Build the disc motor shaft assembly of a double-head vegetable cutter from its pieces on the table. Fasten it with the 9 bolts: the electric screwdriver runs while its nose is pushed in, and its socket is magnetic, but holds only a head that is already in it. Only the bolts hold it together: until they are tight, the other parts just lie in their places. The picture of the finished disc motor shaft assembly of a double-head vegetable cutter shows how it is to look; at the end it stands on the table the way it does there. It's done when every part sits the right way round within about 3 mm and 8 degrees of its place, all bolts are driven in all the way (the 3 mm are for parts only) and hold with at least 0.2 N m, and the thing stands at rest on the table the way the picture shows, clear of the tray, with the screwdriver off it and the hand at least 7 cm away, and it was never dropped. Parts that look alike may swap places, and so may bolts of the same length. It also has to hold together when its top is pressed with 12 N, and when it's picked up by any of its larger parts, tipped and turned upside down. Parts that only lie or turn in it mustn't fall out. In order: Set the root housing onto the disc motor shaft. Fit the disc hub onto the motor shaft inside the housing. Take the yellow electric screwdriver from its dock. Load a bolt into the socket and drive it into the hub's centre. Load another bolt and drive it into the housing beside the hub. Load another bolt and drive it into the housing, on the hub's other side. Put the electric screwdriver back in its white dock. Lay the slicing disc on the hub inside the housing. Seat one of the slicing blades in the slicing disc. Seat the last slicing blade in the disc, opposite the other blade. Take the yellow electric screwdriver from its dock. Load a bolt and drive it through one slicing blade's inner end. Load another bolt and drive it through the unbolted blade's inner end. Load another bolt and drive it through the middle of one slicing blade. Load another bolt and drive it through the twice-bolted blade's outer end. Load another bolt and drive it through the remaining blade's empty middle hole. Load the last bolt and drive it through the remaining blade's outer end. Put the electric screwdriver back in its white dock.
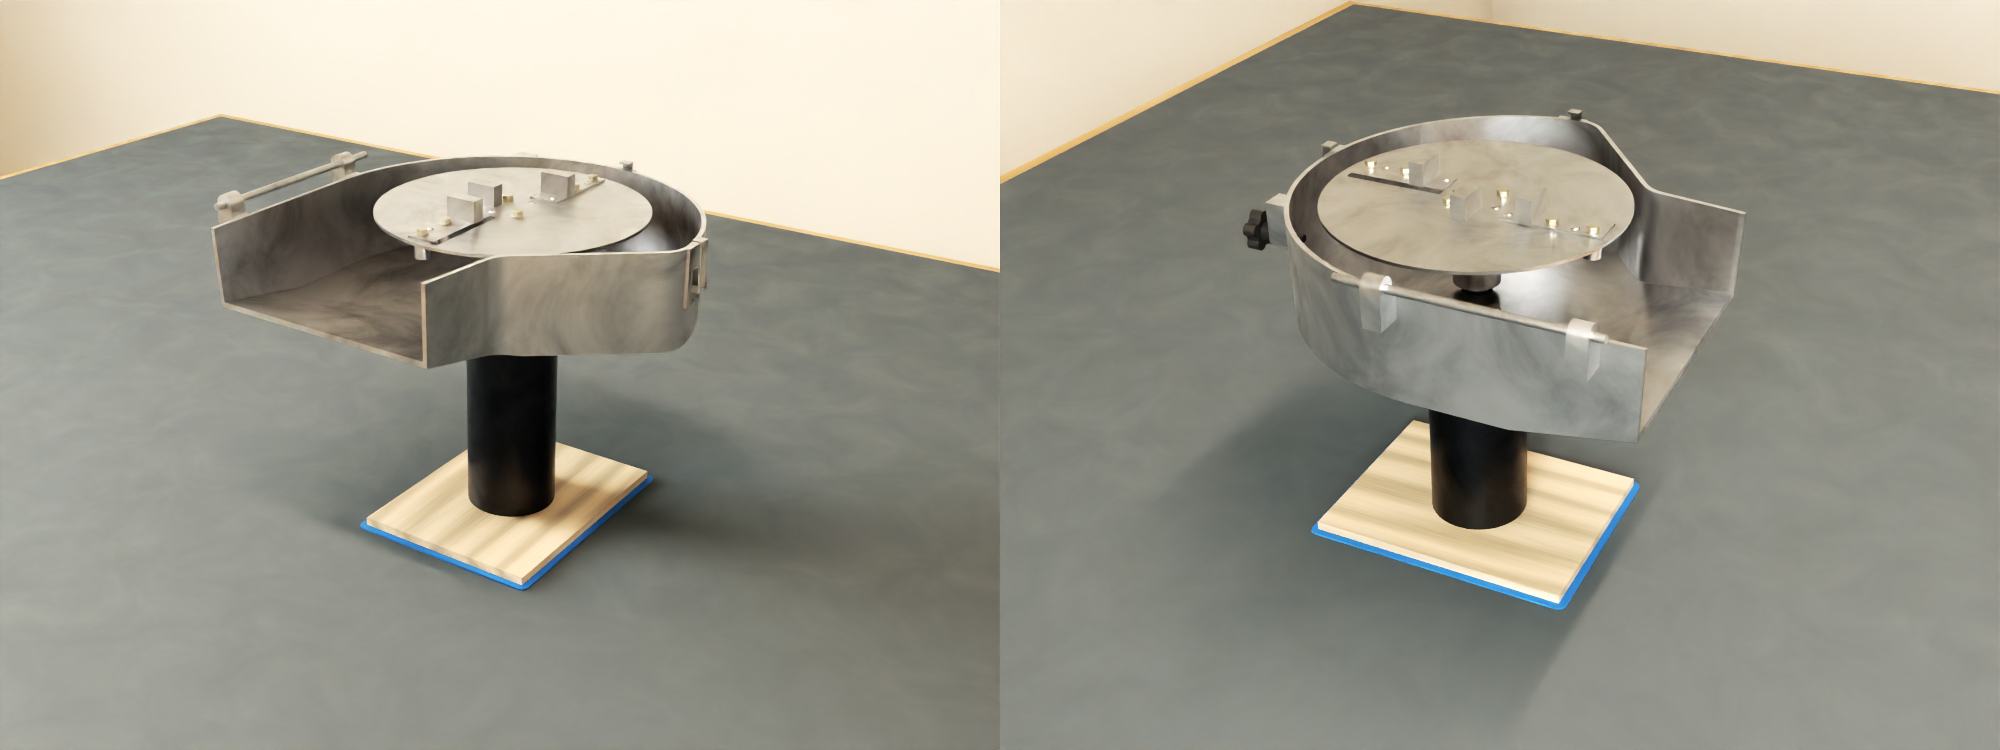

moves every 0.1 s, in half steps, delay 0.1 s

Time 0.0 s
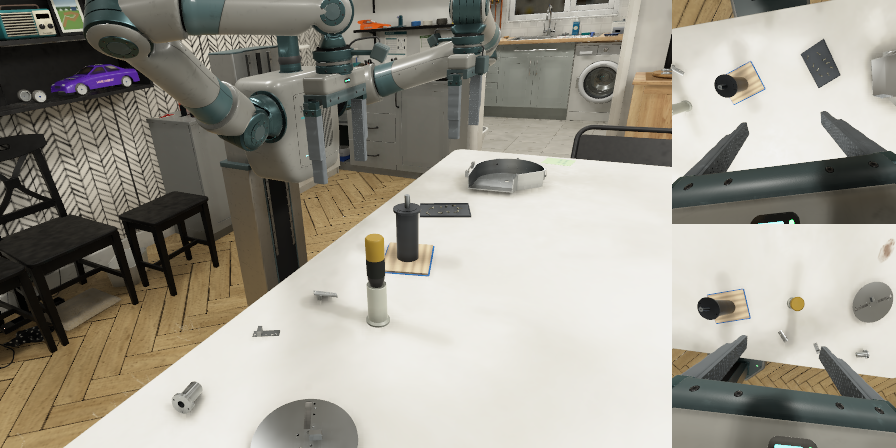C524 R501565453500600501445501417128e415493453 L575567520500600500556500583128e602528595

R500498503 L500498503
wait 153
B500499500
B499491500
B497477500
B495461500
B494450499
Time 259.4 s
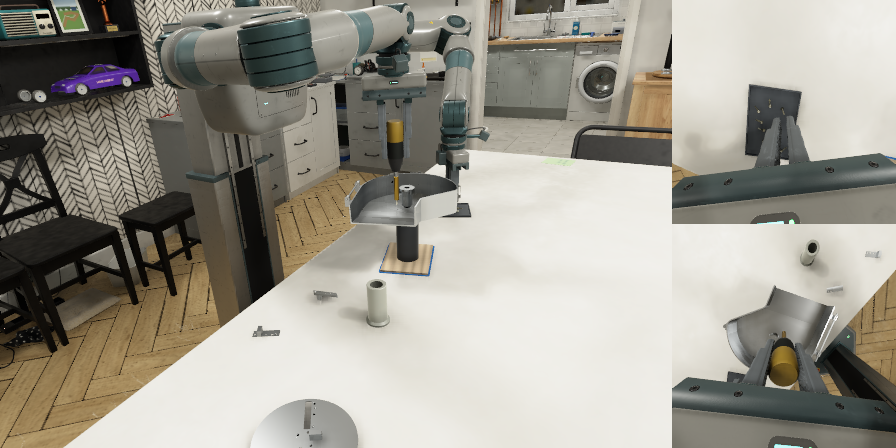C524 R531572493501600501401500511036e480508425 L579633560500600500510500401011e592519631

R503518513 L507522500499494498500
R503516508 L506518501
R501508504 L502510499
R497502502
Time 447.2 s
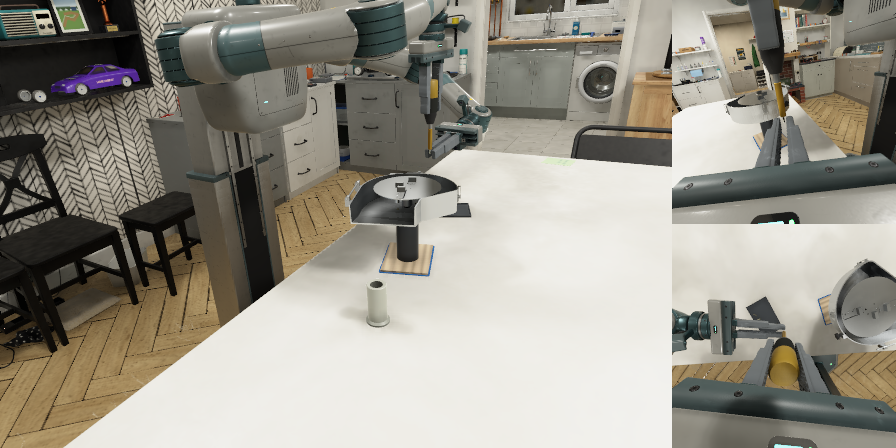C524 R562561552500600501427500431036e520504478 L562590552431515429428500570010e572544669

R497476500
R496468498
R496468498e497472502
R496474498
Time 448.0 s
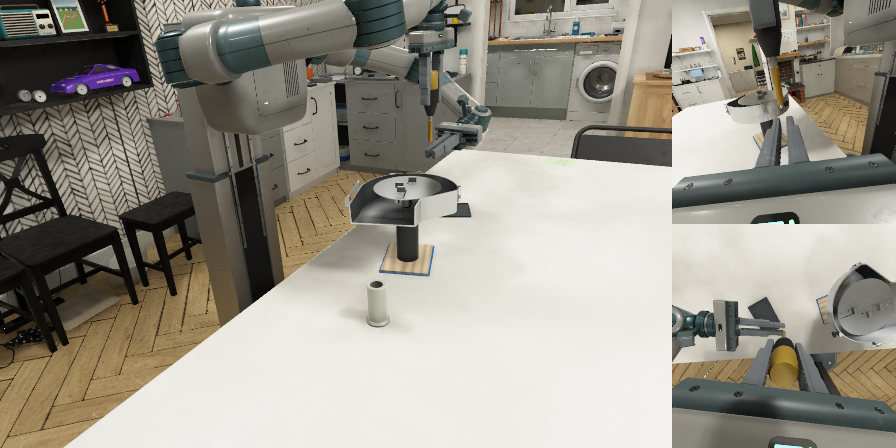C524 R562555552500600501427500431036e520500478 L562590552431516429428500569010e572544669

hold
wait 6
R489494486500506500500 L500500503
R478492464500516500500 L507500510
R465486434502530499500 L512506516508498501500
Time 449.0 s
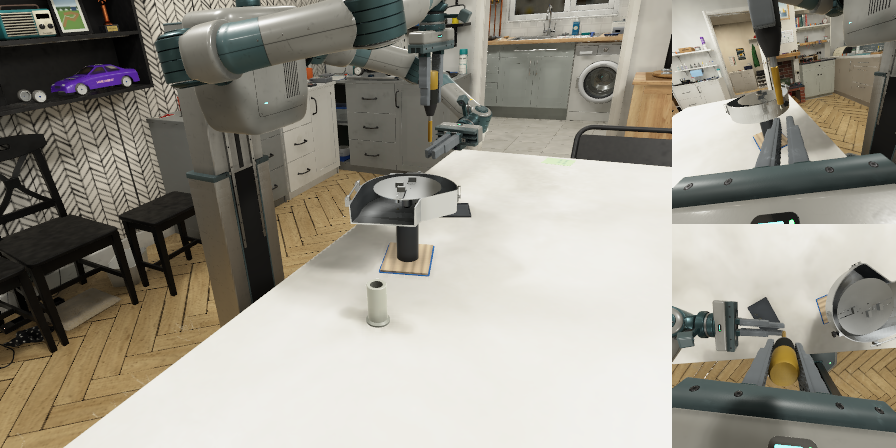C524 R561555551499600501426500432036e520500478 L562590552431515429428500570010e572544669

R452482408502542499500 L515512519524494505500
R443480393500550500500 L510520520540492510500
R440480385498554501500 L506526521554488514500
R439482383498554501500 L504530522561484517500
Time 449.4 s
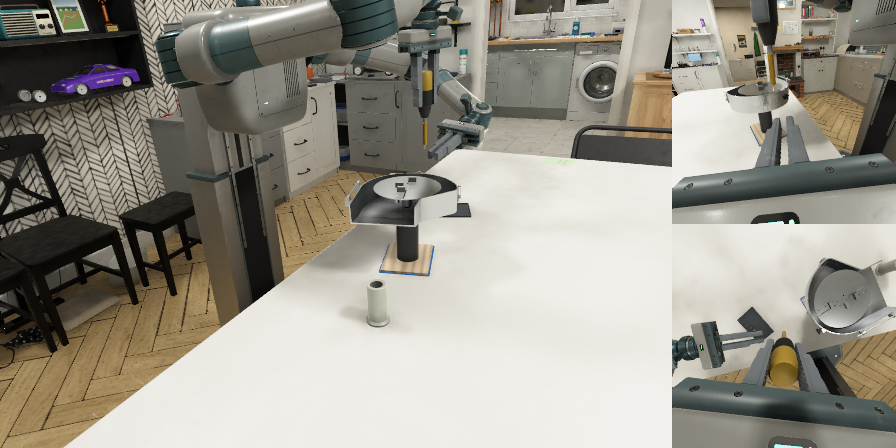C524 R554553537501600501413501451036e514499465 L564592555433523430426488567010e572542670

R439484383498556501500 L501532522565480519500
R437490382501556502500 L500532520563478517500
R437496382501556502500 L498532517563476517500
R440512385500554500500 L497532515562472515500e508464501
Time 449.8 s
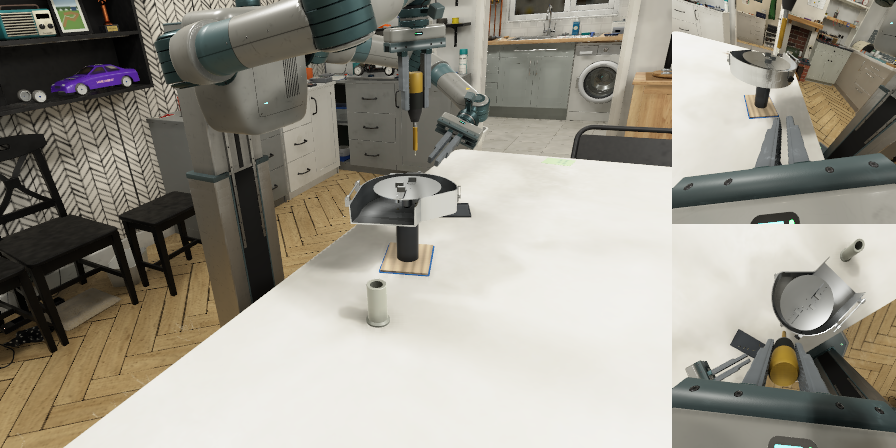C524 R545551518501600501402501480036e503497448 L565598559437540434423460549010e572536673

R442528391498554501500e417516415 L495534514562470515500
R454536414498544501500 L497534515563466513500
R470534447 L497534515561464511500
R486522478 L494532515558462511500
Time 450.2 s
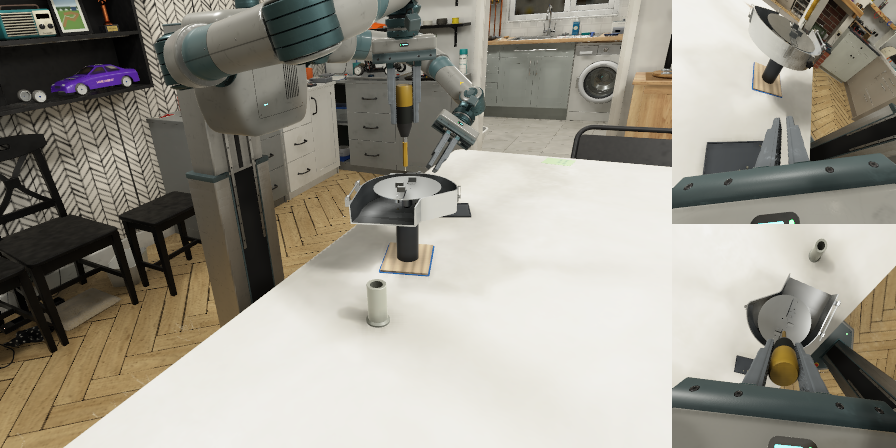C524 R537556501501600501400501509036e489500433 L565603561443558441421441518010e573531673

R494512495 L494532515557460509500
L493532513554458509500
L491532512555454506500
L493532510554452504500
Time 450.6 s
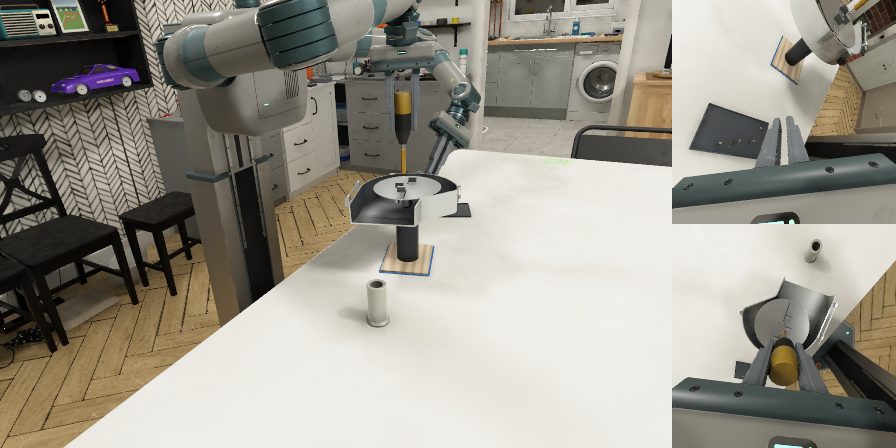C524 R536559500500600500401500511036e487502431 L564609563452572450425437480010e574527672

L493530510552450503500
L494530512550450502500e523482467
L493532510548448501500
L494532512546446498500
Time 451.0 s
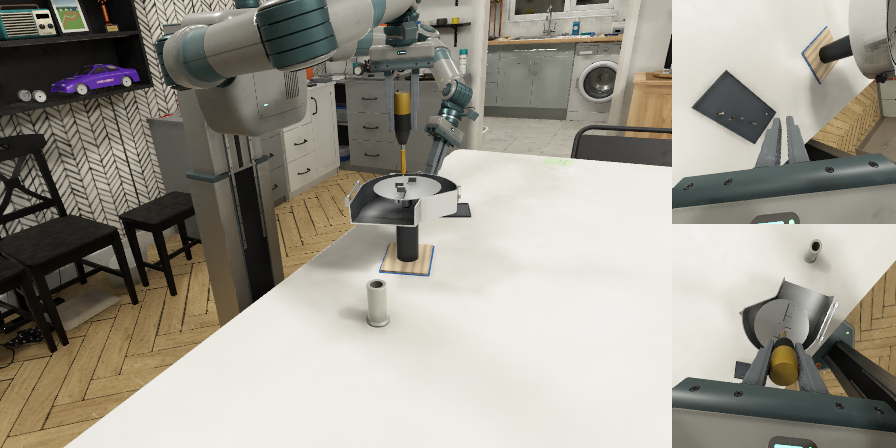C524 R536559500500600500401500511036e487502431 L563615565463584461437446444010e576524669

L494530512545444496500
L494530512544442494500
L494530512540442492500
L496530511538440491500
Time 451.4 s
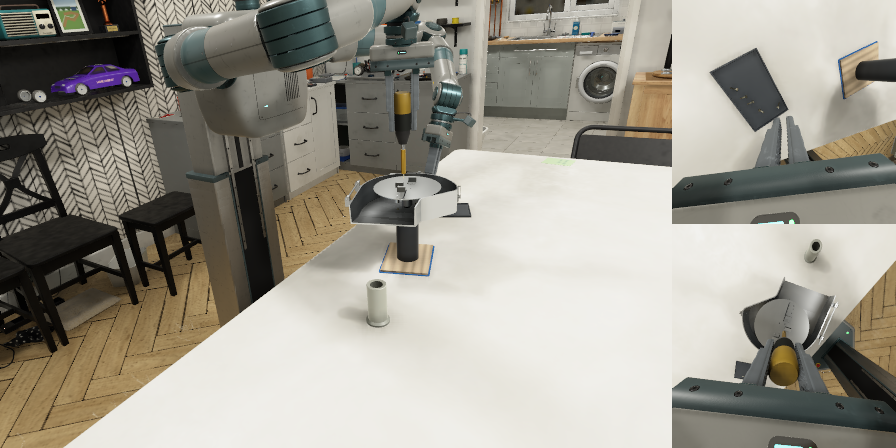C524 R536559500500600500401500511036e487502431 L563620567475593474458465416010e580523663

L497530512536440488500
L498528511535438486500
L498528511532438483500
L500528510529440483500
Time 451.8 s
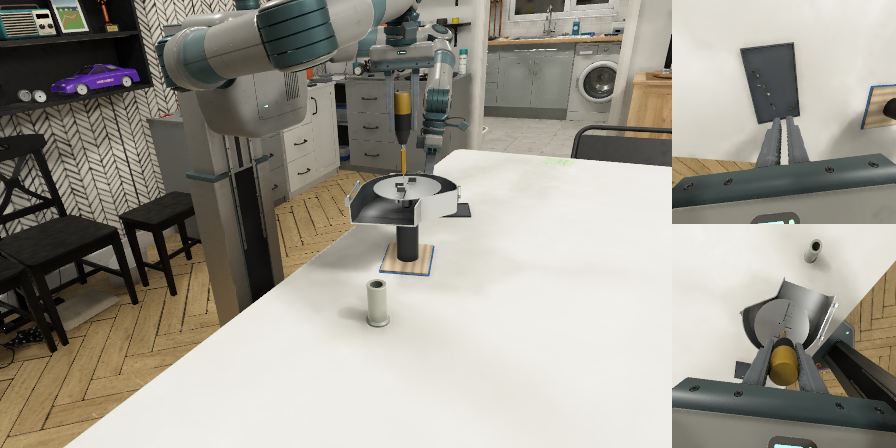C524 R536559500500600500401500511036e487502431 L563625569488598487488485402010e584525656

L497530510527446482500
L499530508519460485500
L498526504511476492500
L498520501
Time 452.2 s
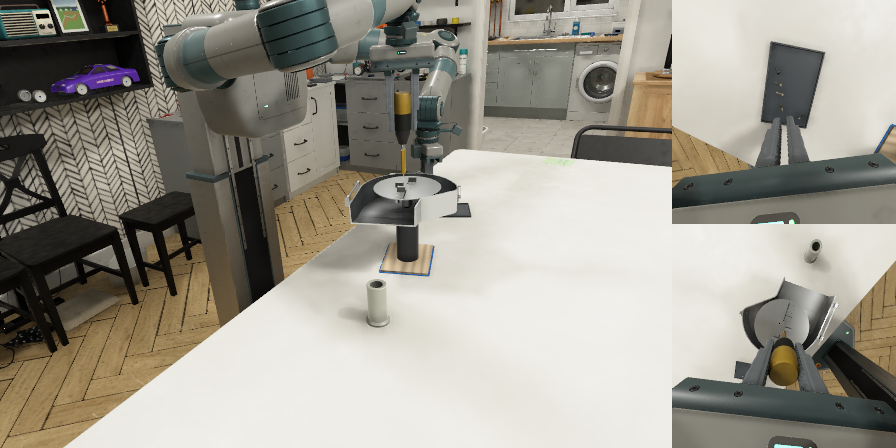C524 R536559500500600500401500511036e487502431 L563630570498600498514498401010e587529646

hold
hold
hold
hold
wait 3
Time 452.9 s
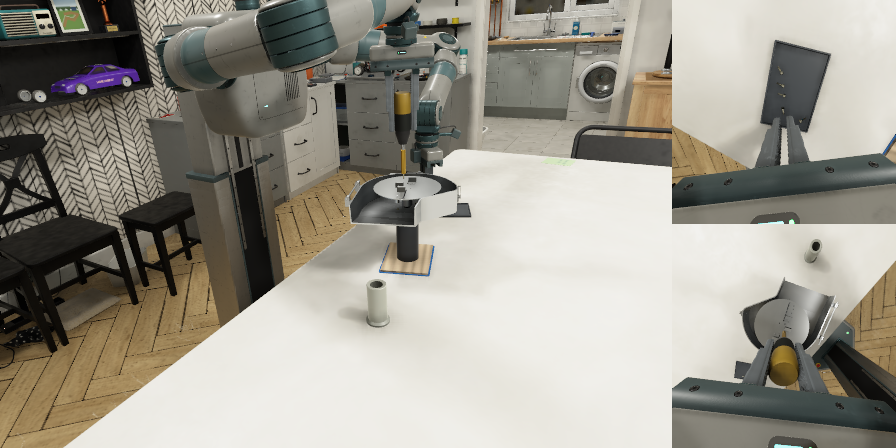C524 R536559500500600500401500511036e487502431 L563633570499600500518500402010e587531645

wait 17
R496498501 L498500501500500500505
R496506505 L504512502
R496514511 L508522501
R496518511 L508526501500500497500
R497514510 L504522499500500497505
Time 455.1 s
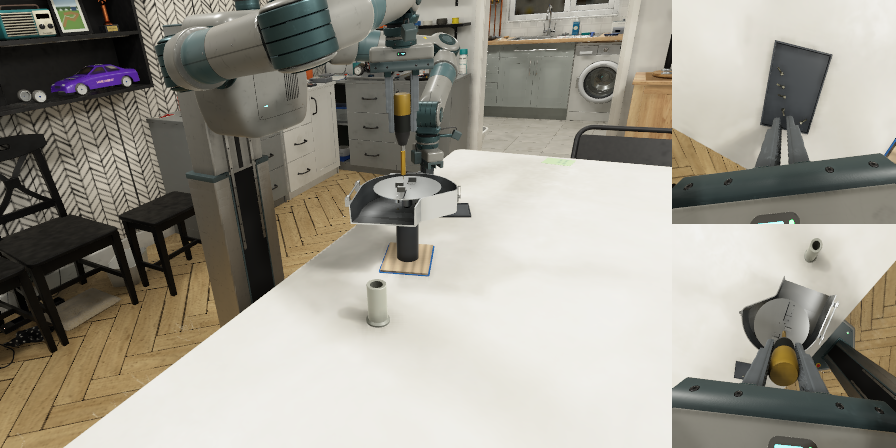C524 R536560500500600500401500511036e488503431 L563634571499600500518500402010e587532645

R498510504 L500516500500500497505
R498506501 L497510500500500500497
R498504501 L497506500
R497502502 L497504500
